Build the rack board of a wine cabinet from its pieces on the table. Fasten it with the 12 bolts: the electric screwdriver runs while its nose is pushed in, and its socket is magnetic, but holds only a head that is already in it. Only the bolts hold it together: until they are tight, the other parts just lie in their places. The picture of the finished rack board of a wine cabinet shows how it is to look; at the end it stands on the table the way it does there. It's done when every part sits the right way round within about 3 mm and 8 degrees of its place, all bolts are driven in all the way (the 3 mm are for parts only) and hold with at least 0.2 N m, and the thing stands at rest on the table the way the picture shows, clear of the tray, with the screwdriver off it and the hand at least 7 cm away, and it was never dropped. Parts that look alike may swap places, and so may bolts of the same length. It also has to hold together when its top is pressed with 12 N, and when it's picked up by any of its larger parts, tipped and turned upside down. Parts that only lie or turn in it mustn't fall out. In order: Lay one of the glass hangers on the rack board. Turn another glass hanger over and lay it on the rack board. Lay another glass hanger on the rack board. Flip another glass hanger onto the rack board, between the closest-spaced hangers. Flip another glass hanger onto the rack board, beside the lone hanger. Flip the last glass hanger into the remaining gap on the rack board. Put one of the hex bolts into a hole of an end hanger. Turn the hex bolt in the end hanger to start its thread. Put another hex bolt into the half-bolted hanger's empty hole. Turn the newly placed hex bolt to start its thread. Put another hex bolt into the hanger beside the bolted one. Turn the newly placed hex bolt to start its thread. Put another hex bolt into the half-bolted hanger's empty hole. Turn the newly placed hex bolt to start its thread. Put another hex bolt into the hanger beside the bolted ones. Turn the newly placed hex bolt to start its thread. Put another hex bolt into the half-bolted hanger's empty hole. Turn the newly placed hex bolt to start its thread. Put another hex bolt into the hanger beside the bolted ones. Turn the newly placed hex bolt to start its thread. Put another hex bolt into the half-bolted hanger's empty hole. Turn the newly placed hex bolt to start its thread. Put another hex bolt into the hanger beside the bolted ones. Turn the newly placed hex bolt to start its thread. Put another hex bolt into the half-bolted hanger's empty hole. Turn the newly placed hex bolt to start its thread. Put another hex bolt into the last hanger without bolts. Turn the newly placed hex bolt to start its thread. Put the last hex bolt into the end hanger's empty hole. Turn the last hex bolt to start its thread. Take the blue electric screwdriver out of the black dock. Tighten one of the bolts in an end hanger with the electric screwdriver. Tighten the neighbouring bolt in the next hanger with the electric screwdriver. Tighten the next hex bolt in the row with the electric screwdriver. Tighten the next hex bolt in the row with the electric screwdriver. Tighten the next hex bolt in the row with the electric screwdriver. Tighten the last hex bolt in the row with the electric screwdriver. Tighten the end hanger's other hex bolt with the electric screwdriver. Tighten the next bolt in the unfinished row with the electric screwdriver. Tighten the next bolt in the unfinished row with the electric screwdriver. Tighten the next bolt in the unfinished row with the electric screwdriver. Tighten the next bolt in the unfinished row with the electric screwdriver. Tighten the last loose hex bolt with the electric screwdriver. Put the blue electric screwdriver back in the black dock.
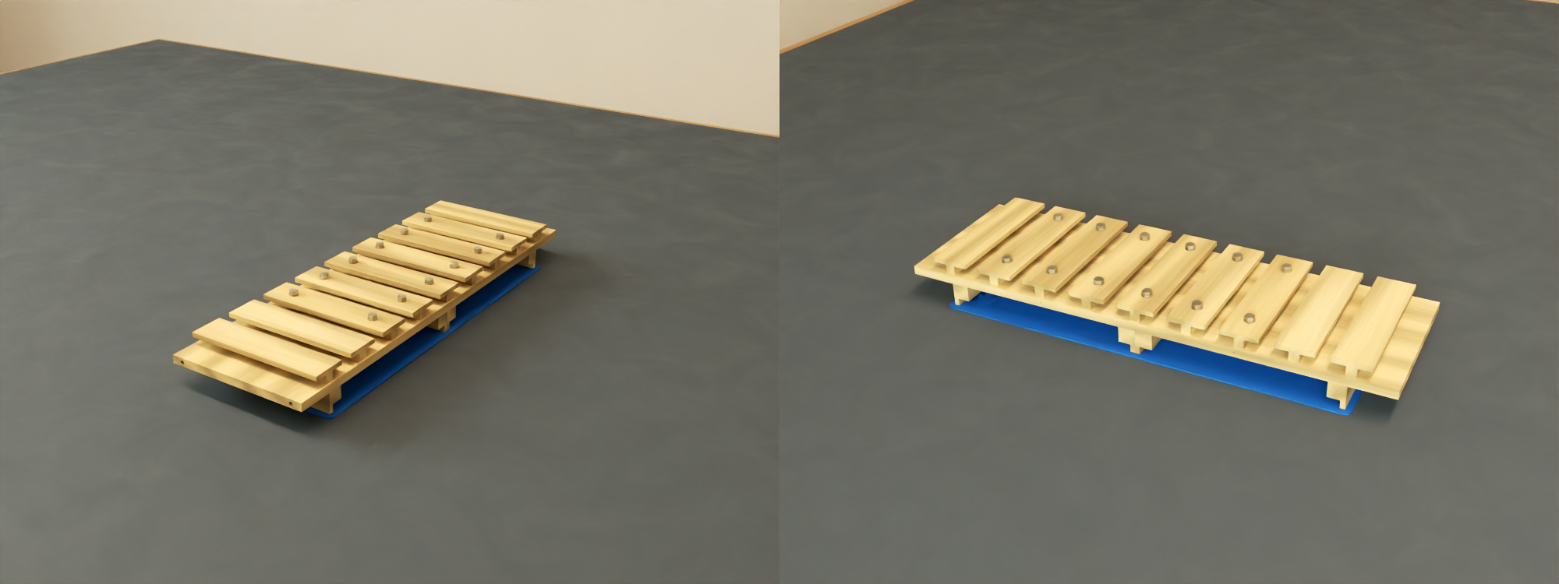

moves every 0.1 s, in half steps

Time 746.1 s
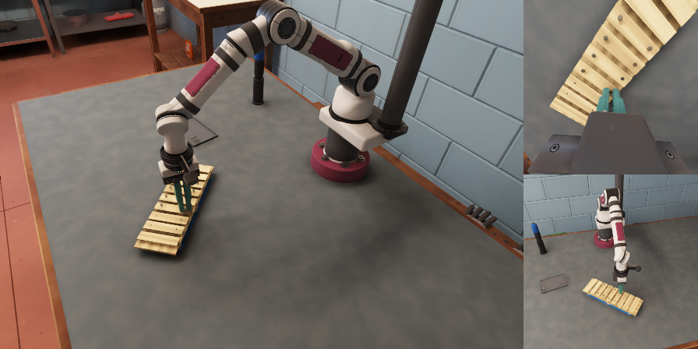C541 R461663407500600498593500538006

R499504502501472503500
R499504502502444501500
R499504502502420501500
R500500500500406500500
